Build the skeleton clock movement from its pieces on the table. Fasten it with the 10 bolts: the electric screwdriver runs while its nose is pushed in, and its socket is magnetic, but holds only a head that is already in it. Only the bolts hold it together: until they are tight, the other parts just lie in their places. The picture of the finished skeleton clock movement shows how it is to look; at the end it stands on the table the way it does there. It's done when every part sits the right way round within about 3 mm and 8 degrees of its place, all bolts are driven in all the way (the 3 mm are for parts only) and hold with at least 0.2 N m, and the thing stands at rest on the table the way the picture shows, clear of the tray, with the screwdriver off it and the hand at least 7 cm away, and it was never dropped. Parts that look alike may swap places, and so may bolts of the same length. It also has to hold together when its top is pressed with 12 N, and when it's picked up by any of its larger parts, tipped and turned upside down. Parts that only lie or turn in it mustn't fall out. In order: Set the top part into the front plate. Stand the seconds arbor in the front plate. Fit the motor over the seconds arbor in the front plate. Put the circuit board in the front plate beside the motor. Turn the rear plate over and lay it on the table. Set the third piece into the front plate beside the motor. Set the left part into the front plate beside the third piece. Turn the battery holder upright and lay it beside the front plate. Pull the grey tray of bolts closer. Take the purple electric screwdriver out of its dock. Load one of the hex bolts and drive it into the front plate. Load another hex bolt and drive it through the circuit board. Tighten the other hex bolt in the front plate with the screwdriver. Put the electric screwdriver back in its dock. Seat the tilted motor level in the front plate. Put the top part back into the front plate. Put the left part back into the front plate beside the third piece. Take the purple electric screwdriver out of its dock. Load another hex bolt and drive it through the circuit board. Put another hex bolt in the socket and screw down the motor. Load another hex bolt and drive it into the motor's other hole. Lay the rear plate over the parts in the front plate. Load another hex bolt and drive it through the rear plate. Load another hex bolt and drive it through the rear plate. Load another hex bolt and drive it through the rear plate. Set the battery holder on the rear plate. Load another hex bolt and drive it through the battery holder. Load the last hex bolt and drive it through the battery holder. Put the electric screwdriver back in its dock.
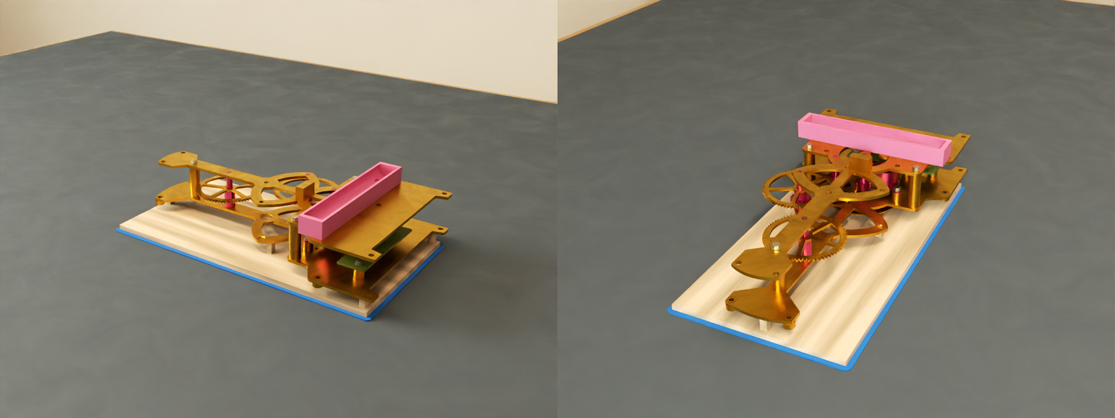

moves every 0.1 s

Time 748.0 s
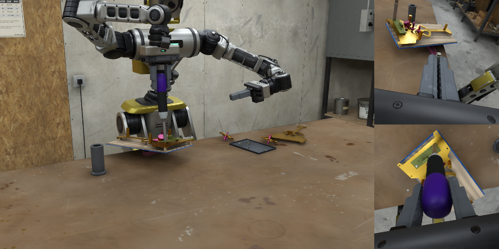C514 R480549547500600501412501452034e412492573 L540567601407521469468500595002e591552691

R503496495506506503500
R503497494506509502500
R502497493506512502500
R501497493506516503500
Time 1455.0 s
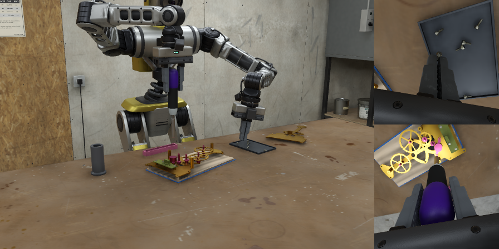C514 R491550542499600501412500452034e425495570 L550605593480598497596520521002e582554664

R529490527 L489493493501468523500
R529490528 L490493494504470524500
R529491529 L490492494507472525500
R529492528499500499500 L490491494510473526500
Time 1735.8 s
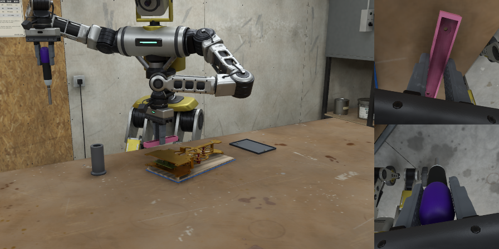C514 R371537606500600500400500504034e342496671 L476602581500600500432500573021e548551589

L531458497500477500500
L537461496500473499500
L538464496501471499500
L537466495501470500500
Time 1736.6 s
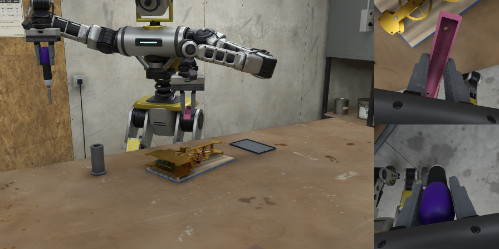C514 R371537606500600500400500504034e342496671 L500576571500600500400500499021e566537596

L490508453500471500500
L488509450499471499500
L487511450499471499500
L486511451499471500500
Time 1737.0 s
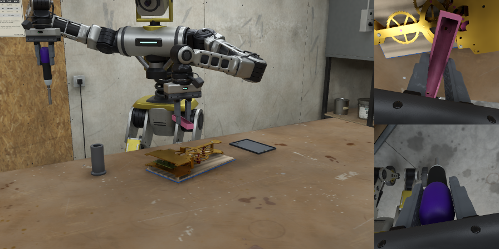C514 R371537606500600500400500504034e342496671 L496579550501600501410501456021e555539588

L488511456498474500500
L490510462498479500500
L493511473499486500500
L496514486499493500500
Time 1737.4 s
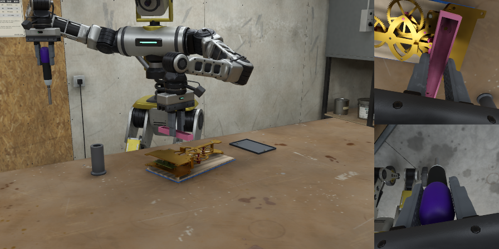C514 R371537606500600500400500504034e342496671 L492584534500600501429501430021e543540583

L499512495499497500500
hold
hold
hold
L500500500
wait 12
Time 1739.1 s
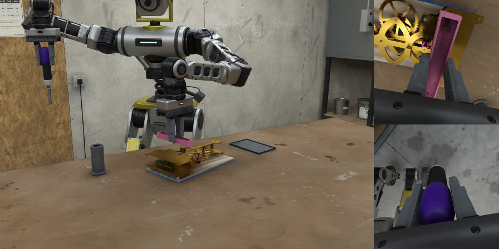C514 R371537606500600500400500504034e342496671 L491587532500600500431500428021e542541583

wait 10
L500505500
L499514501501500501500
L499518501
L499517501
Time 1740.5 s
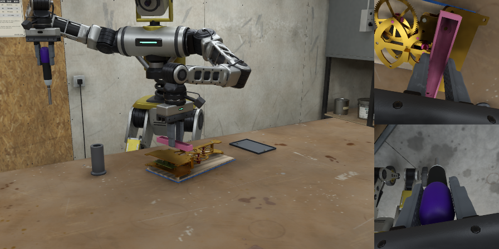C514 R371537606500600500400500504034e342496671 L491592532499600501431500428021e542543583

L500513501
L500510500
L501506500
hold
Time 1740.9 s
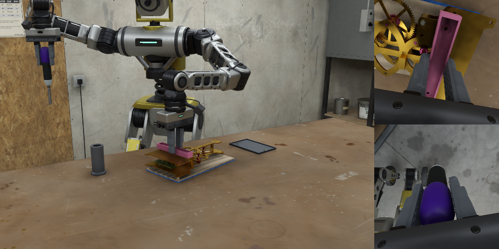C514 R371537606500600500400500504034e342496671 L491596532499600501431500428021e542545584

hold
hold
L500500500
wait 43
L500504500500499501500
L500507500
L501507501
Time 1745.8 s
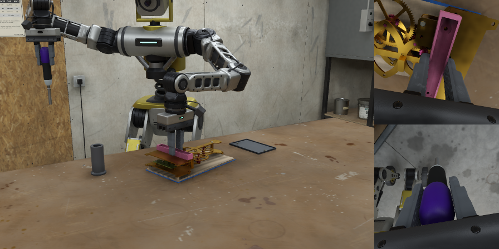C514 R371537606500600500400500504034e342496671 L491598532499600501431500427021e542546584

L500505501
hold
hold
hold
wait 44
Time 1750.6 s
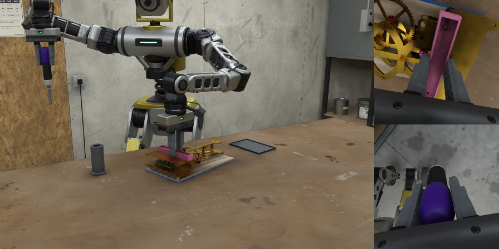C514 R371537606500600500400500504034e342496671 L491598533499600500431500427021e542546584

L500504500501500500515
L500504500501500500507
hold
L500501501
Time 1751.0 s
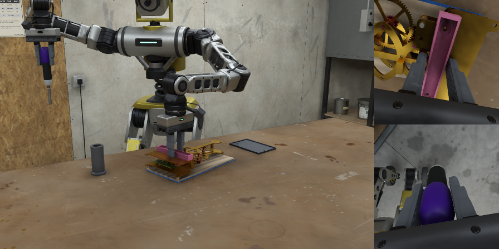C514 R371537606500600500400500504034e342496671 L491599532499600501431500427028e542546584

L500500501
L500498501
L500495501
L500491500
L500486499
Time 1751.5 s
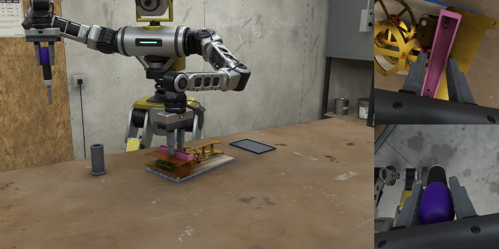C514 R371537606500600500400500504034e342496671 L491596533499600501431500428028e542545584

L501481499
L501480500
L500481500
L499483500
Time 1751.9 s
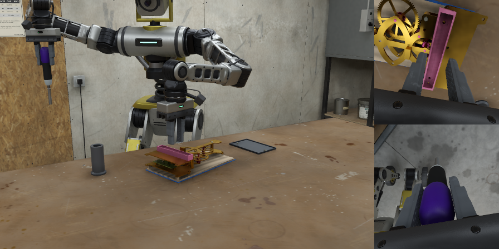C514 R371537606500600500400500504034e342496671 L491588533499600501431500428028e542542583

L500486500
L500491500500500500532
hold
hold
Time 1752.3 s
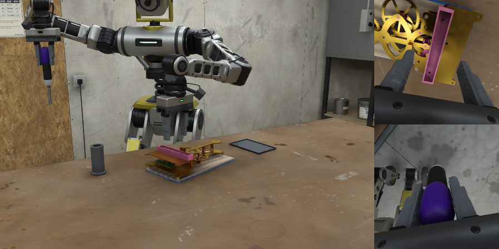C514 R371537606500600500400500504034e342496671 L491585533499600501431500428060e542541582

hold
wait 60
L501500501 B500500503
R502499497500499500500 L505500501500499500500 B500500510
R506499492500498500500 L512500502500498500500 B500500521
